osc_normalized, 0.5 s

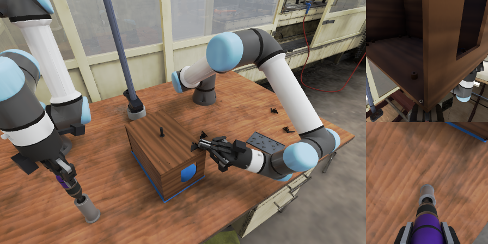R 464 -315 989, 0 0 -100, 87 50 0, 34. L 522 92 938, -60 -74 30, 77 -63 0, 5. Camera 861 -183 1394, -67 38 -64, 50 87 -2

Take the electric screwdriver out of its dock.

[0.000, 0.000, 0.000, 0.000, 0.000, 0.000, 0.44, 0.000, 0.000, 0.000, 0.000, 0.000, 0.000, 0.55]
